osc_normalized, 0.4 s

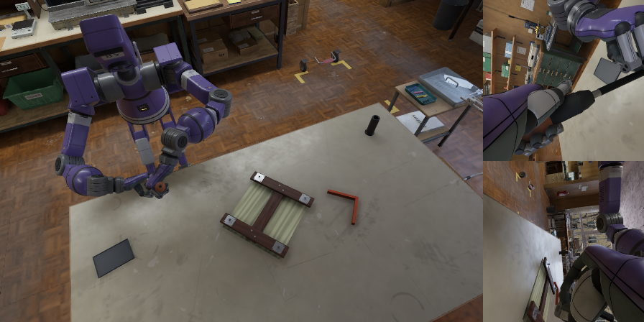R 545 -30 177, 55 55 -63, -54 81 23, 0, tips 18 39 106, 19 52 108, 6 45 64, -10 43 57. L 664 -4 277, 60 3 -80, -10 99 -4, 0, tips 65 -96 79, 21 -30 71, 5 -26 63, -11 -25 56. Base. Camera 1227 100 1119, -58 19 -79, 37 93 -5

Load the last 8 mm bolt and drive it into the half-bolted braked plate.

[-0.004, -0.008, 0.004, -0.135, -0.049, -0.205, 1.00, 0.000, 0.000, 0.000, 0.000, 0.000, 0.000, 0.000, 0.000, 0.000, 0.000, 0.000, 0.000, -0.016, 0.047, 0.000, 0.129, 0.044, 0.207, 1.00, 0.000, 0.000, 0.000, 0.000, 0.000, 0.000, 0.000, 0.000, 0.000, 0.000, 0.000, 0.000, 0.000, 0.000, 0.000]
